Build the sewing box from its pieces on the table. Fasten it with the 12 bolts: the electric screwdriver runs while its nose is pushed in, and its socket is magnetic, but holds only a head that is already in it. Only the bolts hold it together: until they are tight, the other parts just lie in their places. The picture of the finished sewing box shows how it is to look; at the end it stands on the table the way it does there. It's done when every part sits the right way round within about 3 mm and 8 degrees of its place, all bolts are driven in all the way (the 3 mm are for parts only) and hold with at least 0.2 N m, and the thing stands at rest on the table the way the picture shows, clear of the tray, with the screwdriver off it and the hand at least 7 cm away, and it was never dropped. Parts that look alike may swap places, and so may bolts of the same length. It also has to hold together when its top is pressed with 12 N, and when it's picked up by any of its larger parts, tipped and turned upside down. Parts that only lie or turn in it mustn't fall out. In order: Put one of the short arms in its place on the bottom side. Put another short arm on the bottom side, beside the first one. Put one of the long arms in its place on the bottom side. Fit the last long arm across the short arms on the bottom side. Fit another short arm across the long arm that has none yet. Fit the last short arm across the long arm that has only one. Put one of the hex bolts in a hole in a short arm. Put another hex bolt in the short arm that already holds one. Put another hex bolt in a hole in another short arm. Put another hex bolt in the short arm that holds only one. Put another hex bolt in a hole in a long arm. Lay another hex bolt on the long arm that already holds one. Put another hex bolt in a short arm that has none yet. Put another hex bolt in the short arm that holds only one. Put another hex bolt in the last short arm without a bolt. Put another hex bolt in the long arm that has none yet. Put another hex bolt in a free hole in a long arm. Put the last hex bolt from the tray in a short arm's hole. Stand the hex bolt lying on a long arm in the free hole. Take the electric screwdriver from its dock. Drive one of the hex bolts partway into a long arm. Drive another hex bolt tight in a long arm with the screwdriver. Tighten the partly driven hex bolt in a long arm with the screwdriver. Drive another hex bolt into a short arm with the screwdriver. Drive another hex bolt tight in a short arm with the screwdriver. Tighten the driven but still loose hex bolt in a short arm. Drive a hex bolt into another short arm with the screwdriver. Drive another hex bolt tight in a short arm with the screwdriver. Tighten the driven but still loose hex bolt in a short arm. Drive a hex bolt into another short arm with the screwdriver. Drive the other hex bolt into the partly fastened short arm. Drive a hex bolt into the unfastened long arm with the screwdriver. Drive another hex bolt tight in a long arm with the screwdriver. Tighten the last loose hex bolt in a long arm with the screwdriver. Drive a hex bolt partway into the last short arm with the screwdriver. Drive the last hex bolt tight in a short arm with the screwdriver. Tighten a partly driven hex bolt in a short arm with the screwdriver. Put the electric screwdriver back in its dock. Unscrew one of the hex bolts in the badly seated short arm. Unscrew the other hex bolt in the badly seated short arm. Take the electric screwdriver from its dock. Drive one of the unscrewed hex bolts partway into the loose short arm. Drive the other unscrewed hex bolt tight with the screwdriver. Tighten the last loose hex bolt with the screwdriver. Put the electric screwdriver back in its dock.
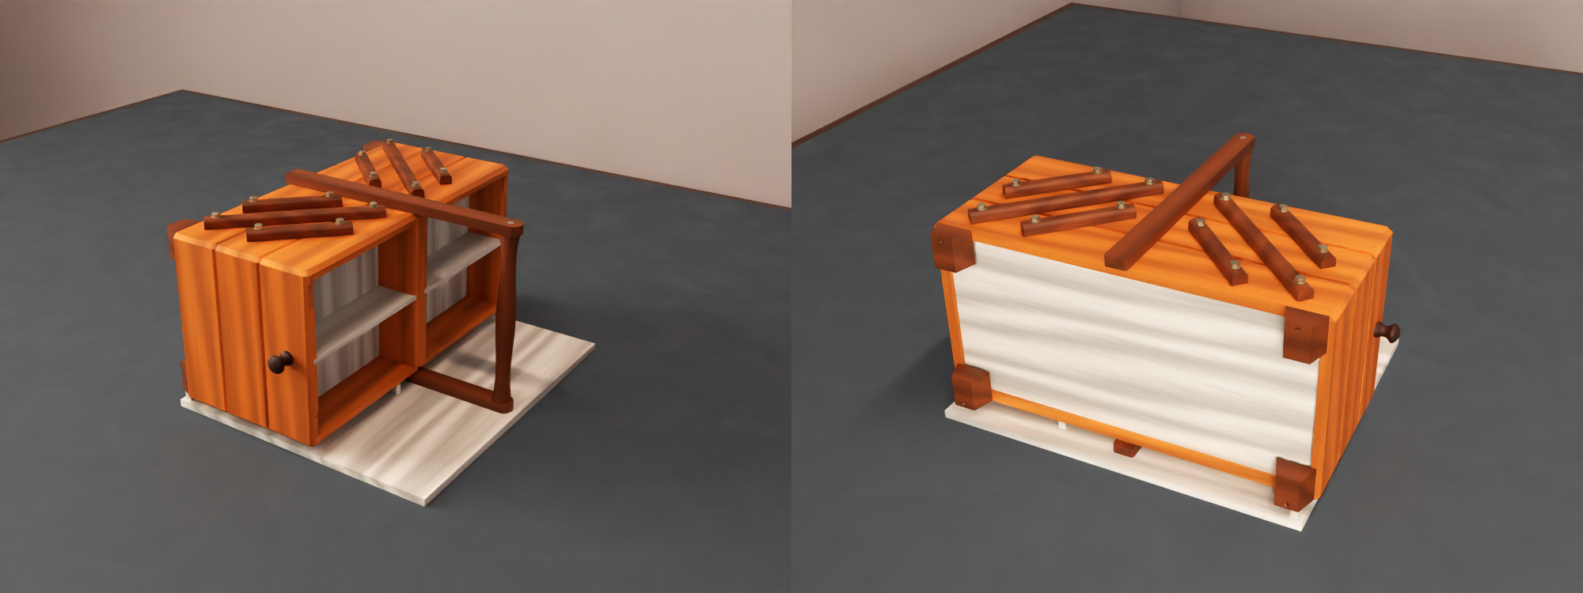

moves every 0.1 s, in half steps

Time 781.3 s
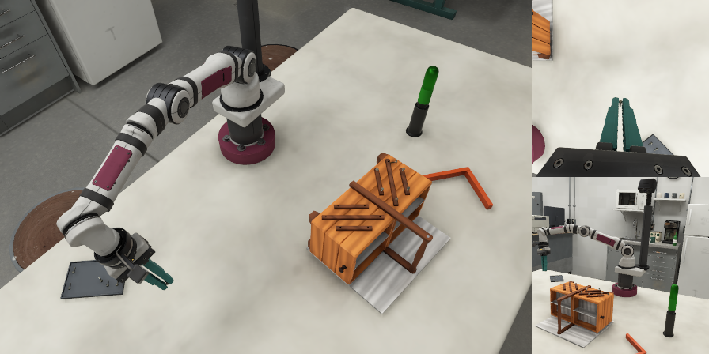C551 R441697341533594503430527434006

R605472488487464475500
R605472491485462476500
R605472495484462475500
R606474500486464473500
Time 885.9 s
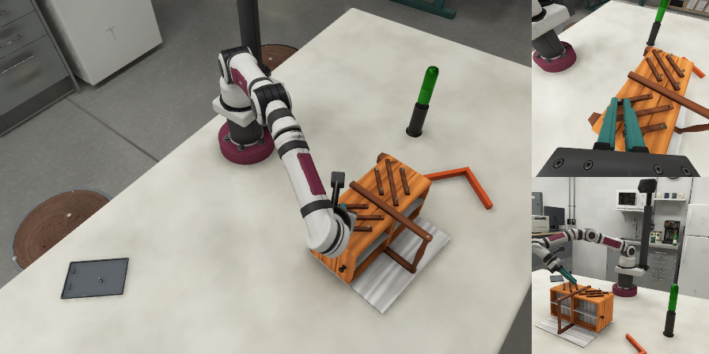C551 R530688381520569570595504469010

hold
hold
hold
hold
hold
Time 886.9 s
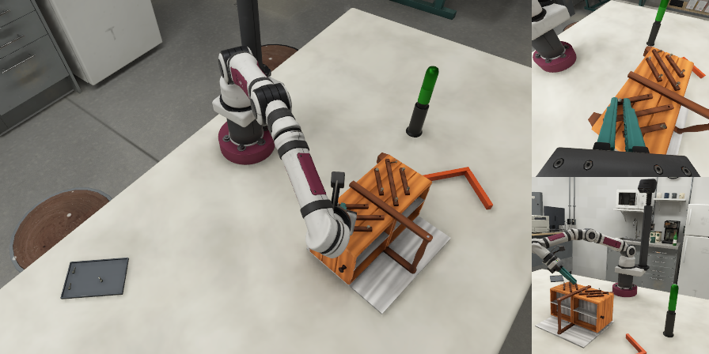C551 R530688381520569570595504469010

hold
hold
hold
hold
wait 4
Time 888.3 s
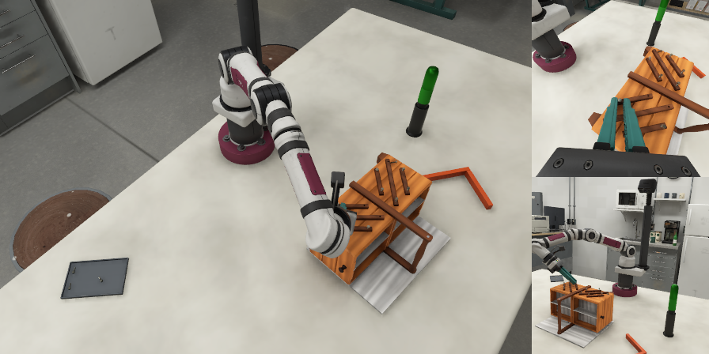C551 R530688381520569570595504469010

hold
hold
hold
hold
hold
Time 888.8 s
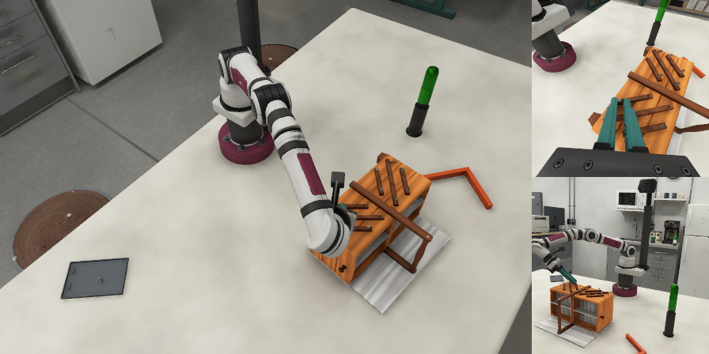C551 R530688381520569570595504469010

hold
hold
hold
hold
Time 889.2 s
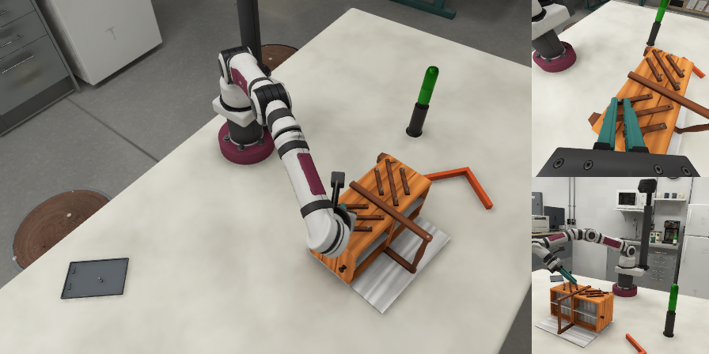C551 R530688381520569570595504469010

hold
hold
hold
hold
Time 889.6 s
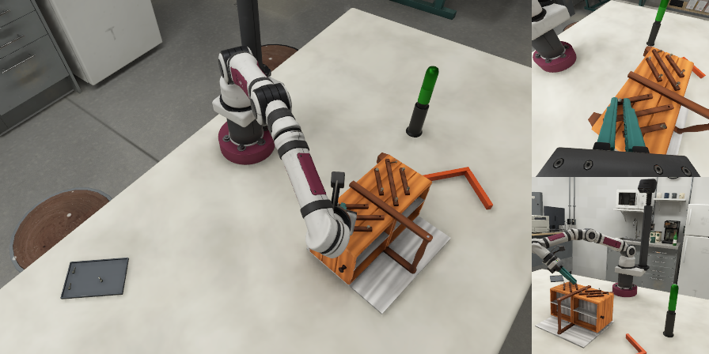C551 R530688381520569570595504469010

hold
hold
hold
hold
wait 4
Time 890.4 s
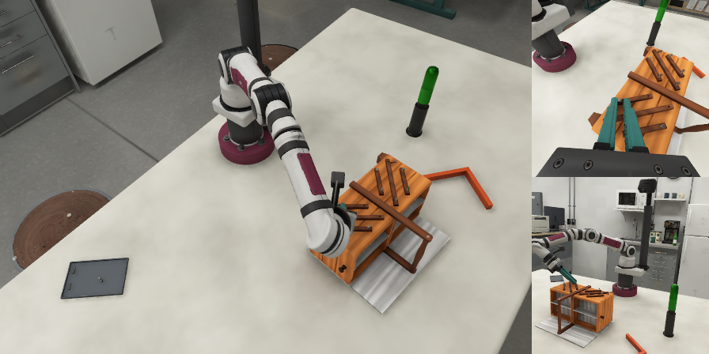C551 R530688381520569570595504469010

hold
hold
hold
hold
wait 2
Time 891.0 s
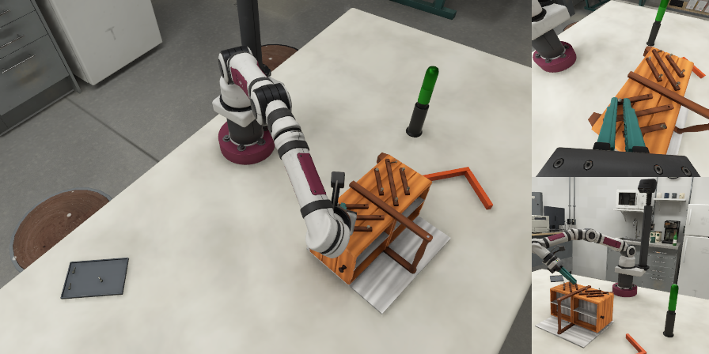C551 R530688381520569570595504469010

hold
hold
hold
hold
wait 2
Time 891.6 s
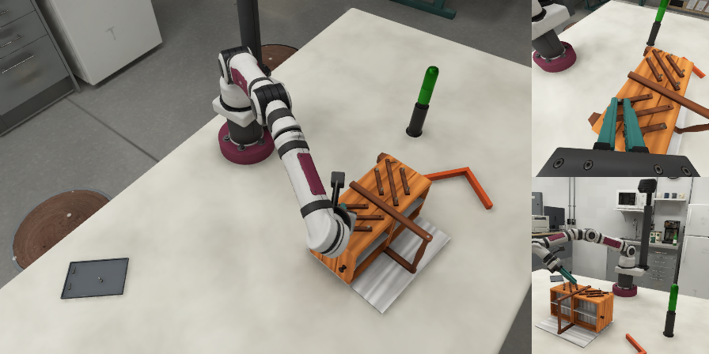C551 R530688381520569570595504469010

hold
hold
hold
hold
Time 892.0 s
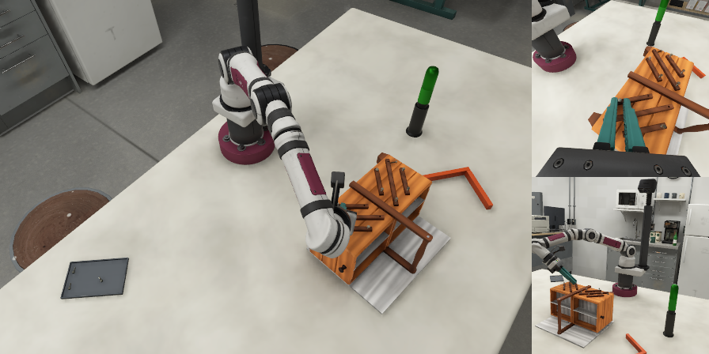C551 R530688381520569570595504469010

hold
hold
hold
hold
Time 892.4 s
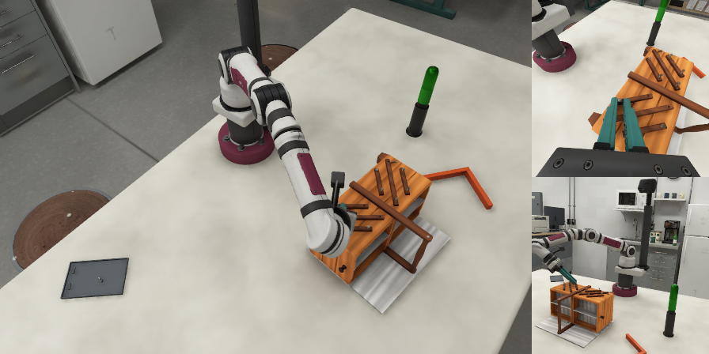C551 R530688381520569570595504469010

hold
hold
hold
hold
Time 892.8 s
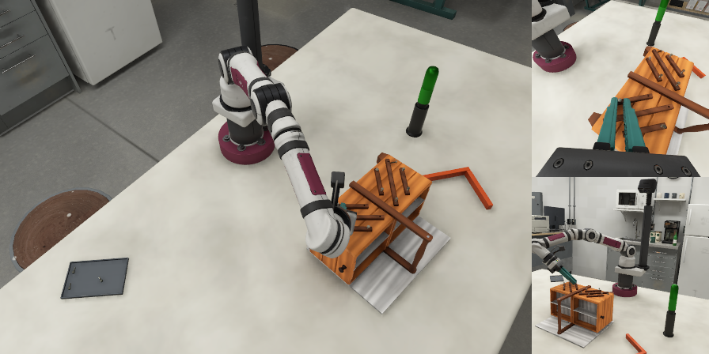C551 R530688381520569570595504469010

hold
hold
hold
hold
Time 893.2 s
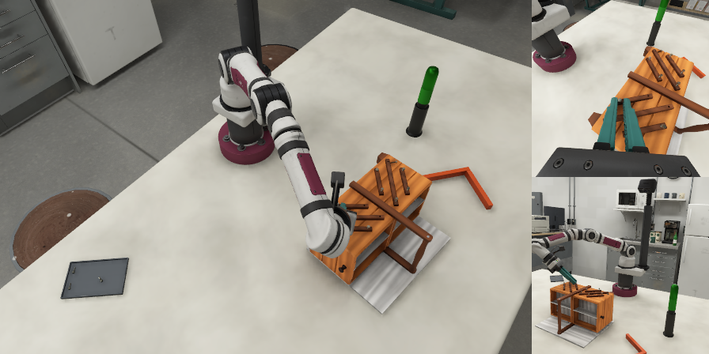C551 R530688381520569570595504469010

hold
hold
hold
R500498500
R500494500
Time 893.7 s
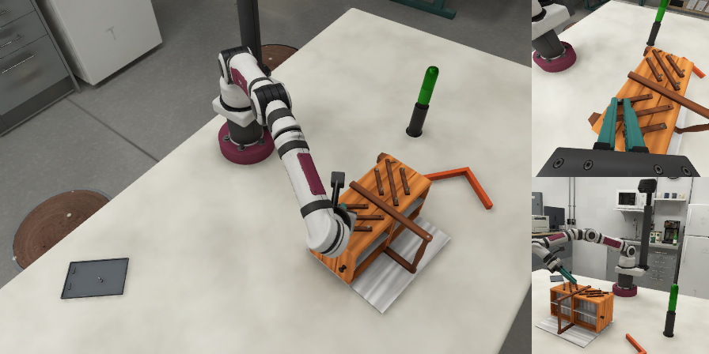C551 R530688381520569570595504469010

R500488500
R499482498
R491474491495504504500
R482470478490510507500
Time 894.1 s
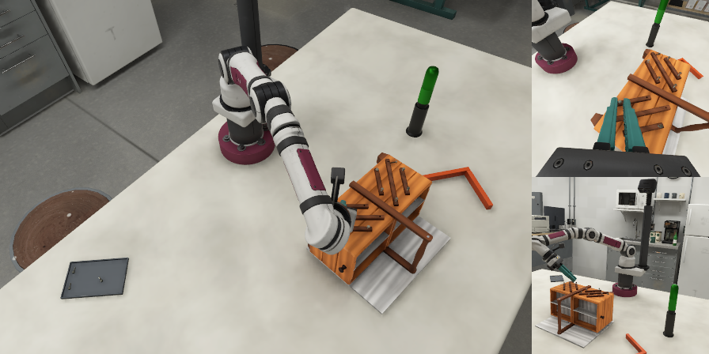C551 R530685380520569569595505469010

R463472463485516513500
R445476451481522518500
R432486443480528524500
R423498437482534526500
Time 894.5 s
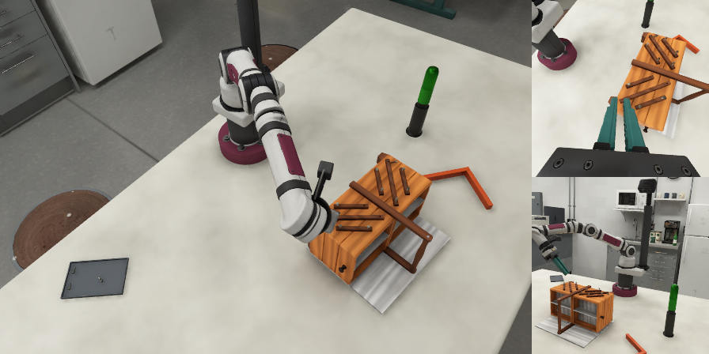C551 R519679370520581556587511452010

R414506439483536527500
R406510442483536527500
R403514447484538526500
R403518451487540527500
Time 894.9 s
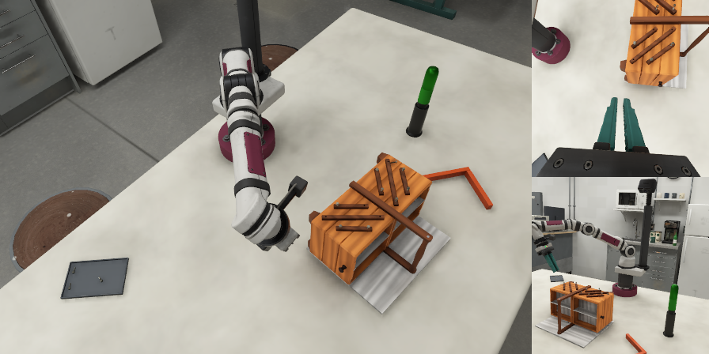C551 R499681358517590540568519429010

R400522454489540525500
R396524459490540524500
R391526465490540524500
R390528471489540523500
